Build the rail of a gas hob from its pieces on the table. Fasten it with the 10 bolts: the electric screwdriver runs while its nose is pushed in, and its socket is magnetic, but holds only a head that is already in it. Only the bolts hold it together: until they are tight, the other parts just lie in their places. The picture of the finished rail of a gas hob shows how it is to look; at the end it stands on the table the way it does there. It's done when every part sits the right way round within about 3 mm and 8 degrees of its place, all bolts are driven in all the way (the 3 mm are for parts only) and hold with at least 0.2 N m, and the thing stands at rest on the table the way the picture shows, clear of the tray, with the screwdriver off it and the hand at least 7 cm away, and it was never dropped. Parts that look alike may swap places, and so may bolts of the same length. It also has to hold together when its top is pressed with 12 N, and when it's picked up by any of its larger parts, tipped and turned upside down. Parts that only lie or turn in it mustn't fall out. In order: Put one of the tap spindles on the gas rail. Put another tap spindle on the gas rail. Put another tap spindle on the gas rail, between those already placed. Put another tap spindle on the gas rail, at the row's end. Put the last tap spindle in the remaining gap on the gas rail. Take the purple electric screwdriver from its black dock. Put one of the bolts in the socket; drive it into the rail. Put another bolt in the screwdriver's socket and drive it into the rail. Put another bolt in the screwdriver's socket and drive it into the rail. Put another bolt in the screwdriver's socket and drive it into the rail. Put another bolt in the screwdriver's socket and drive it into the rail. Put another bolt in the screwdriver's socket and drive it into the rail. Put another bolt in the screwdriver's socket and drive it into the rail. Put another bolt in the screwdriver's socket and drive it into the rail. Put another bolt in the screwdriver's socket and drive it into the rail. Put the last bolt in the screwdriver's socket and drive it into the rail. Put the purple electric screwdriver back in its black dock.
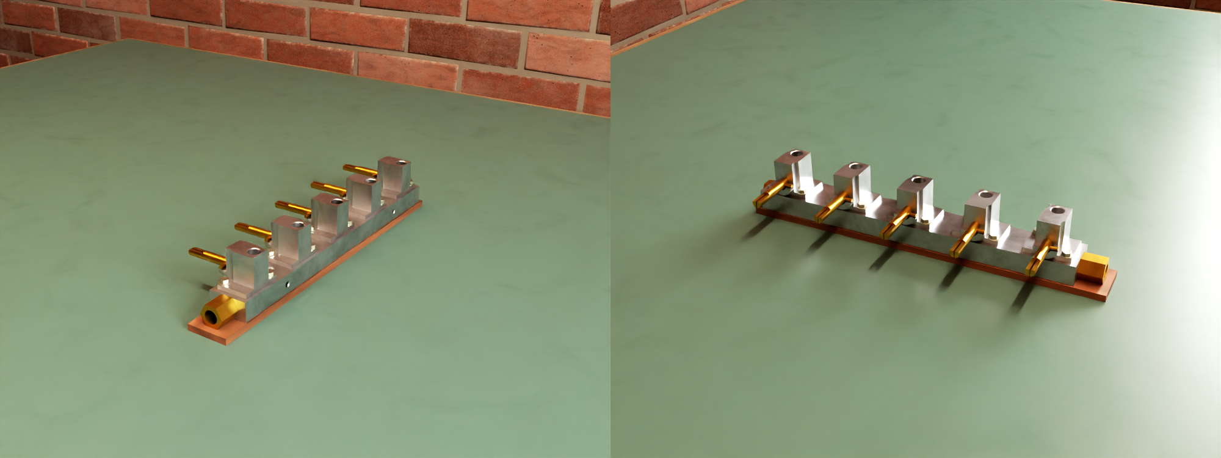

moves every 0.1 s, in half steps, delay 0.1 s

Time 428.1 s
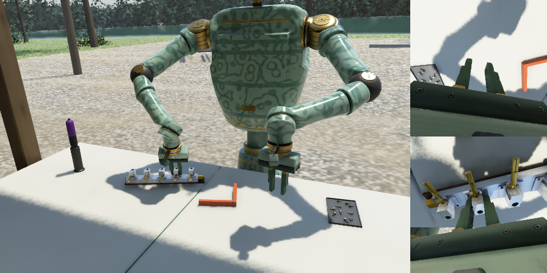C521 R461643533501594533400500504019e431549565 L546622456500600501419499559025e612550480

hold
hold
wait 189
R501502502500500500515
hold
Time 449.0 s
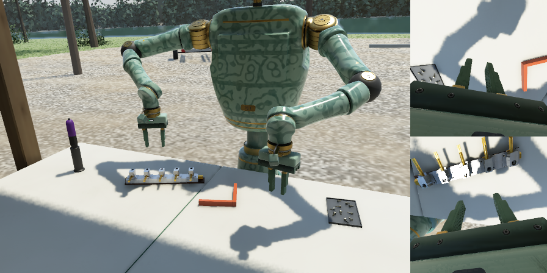C521 R441617544500600500400500503054e415528602 L546622456500600501419499559025e612550480

hold
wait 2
B500498500
B500490500
B500479500
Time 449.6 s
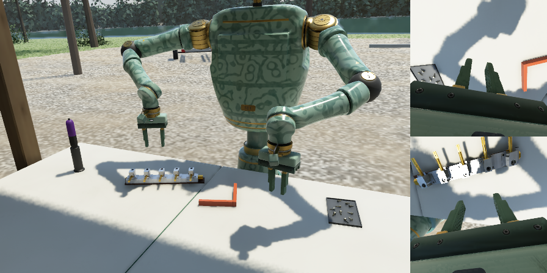C521 R440617544500600500400500504054e415528602 L545622456500600501419499559025e612550480

B500469500
B500465500
B500469500
B500479500
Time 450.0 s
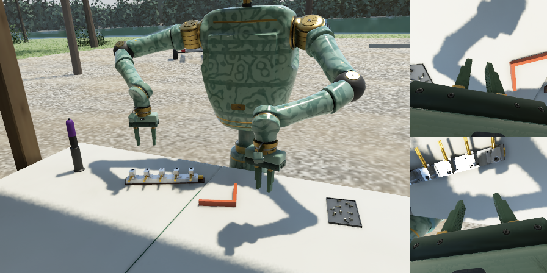C521 R429617549500600500400500504054e404528607 L534622461500600501419499559025e601550485

hold
hold
hold
hold
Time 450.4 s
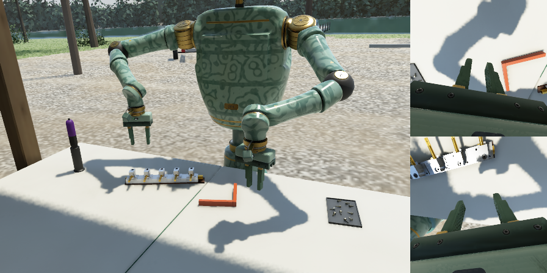C521 R425617551500600500400500504054e399528610 L530622463500600501419499559025e596550488

hold
hold
hold
hold
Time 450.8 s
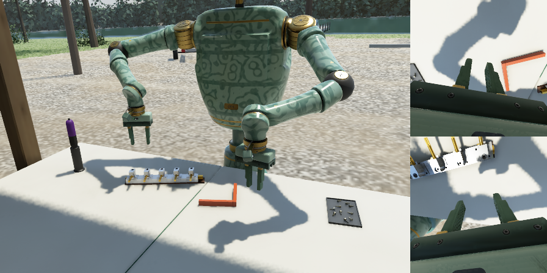C521 R424617551500600500400500504054e399528610 L529622463500600501419499559025e596550488

hold
hold
hold
hold
